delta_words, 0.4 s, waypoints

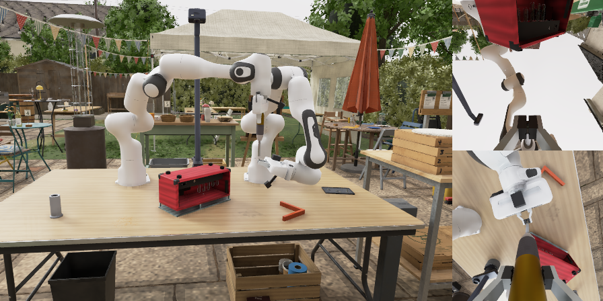R 155 134 1394, 2 100 0, -28 1 -96, 34. L 165 329 1396, -96 -27 -5, 5 0 -100, 2. Camera 1281, 0 19 98, 100 -2 0

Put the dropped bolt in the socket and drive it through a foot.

R left 1 down 10 near 2 tipaway 0 close 10 L right 0 open 2
